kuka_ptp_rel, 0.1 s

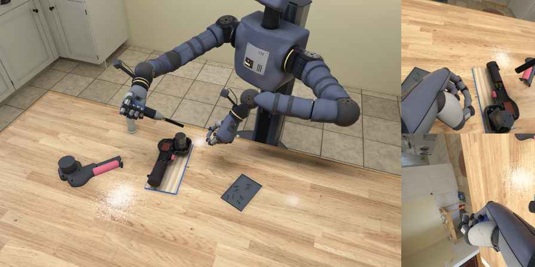R joints 75 11 -46 62 61 -38 137, 793 26 366, 44 84 31, 66 -8 -74, 0, tips 36 65 102, 20 38 69, 5 37 69, -9 33 68, -22 30 67. L joints 100 56 -100 121 60 -60 134, 555 137 172, 24 -68 -69, -75 -58 32, 0, tips 18 -41 106, 20 -50 107, 7 -45 63, -10 -43 56, -22 -42 51. Torso joints 579. Base. Camera 1151 725 1016, -49 -52 -70, -73 69 0

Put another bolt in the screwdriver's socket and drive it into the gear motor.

; hold
